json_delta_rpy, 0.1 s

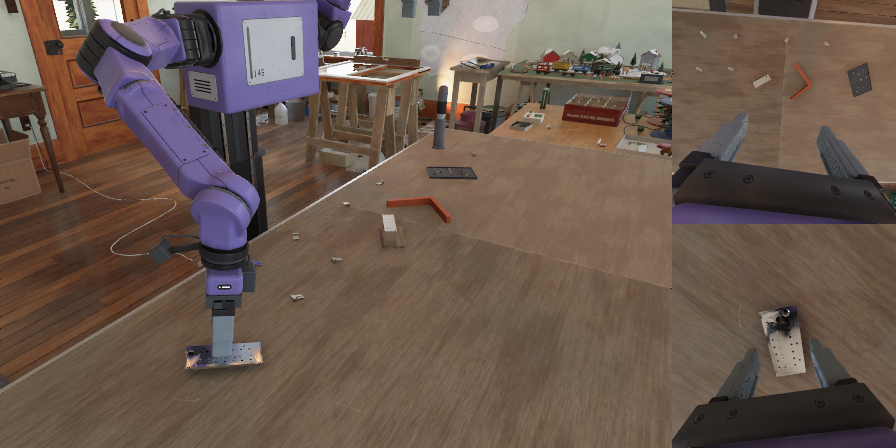R 533 -530 57, -4 -14 -99, -81 59 -5, 68. L 490 86 491, 0 0 -100, 0 100 0, 94. Base. Camera 1032 -851 524, -57 69 -45, 77 64 0

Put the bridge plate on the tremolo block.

{}
